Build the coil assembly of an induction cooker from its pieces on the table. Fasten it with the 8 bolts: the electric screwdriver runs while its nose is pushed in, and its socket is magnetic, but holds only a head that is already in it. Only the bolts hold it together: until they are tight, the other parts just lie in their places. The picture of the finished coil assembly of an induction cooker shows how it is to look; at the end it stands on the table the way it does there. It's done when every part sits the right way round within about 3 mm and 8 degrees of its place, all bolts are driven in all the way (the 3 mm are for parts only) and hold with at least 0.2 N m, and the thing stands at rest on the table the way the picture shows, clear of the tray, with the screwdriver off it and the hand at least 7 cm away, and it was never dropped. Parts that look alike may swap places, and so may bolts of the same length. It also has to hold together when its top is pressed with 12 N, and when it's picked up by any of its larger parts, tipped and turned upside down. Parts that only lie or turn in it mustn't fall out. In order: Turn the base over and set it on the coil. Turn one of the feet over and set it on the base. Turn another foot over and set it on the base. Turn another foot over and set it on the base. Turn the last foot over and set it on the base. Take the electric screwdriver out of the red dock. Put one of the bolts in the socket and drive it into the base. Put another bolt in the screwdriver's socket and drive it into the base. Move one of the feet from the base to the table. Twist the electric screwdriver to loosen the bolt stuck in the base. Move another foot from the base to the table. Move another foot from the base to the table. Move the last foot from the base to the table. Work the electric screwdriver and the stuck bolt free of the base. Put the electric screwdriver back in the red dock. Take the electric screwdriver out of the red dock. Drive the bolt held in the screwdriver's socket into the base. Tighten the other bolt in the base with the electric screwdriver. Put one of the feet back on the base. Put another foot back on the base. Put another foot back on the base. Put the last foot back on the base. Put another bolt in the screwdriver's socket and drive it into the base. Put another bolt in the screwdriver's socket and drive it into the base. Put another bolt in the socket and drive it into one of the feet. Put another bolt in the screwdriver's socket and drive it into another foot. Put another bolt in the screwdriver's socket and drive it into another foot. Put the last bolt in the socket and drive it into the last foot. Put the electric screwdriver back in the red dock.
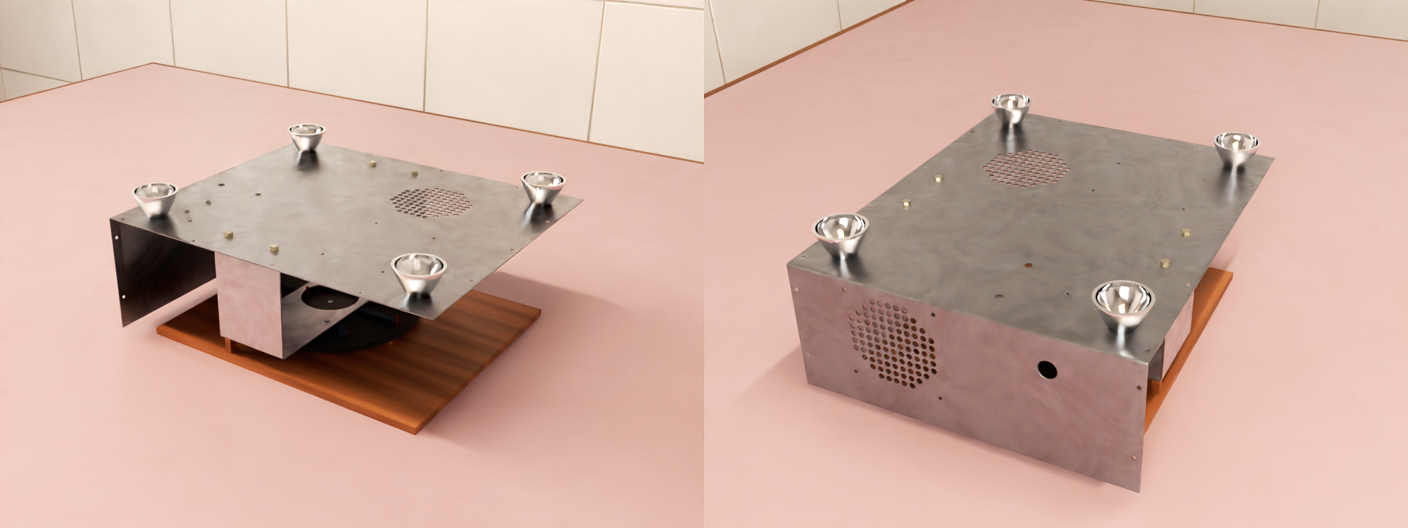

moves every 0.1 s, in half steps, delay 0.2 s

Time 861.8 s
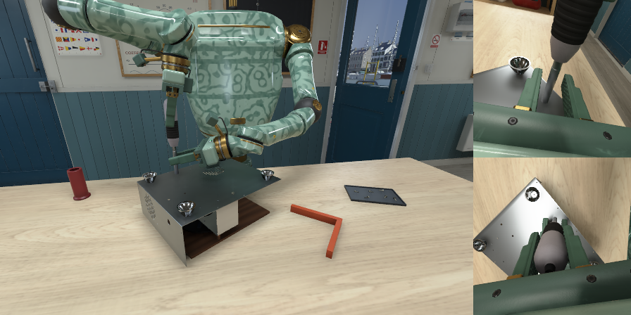C521 R458531391481598493475502597031e399462406 L457555391403525504504500600028e561531439

hold
hold
hold
hold
hold
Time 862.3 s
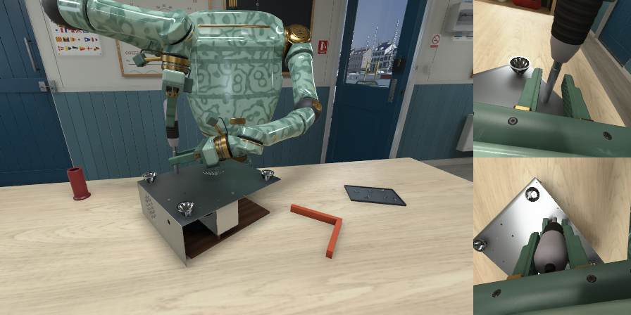C521 R458531391481598493475502597031e399462406 L457555391403525504504500600028e561531439

hold
hold
hold
hold
hold
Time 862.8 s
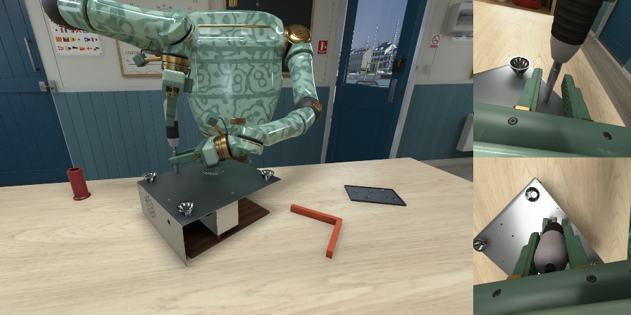C521 R458531391481598493475502597031e399462406 L457555391403525504504500600028e561531439

hold
hold
hold
hold
hold
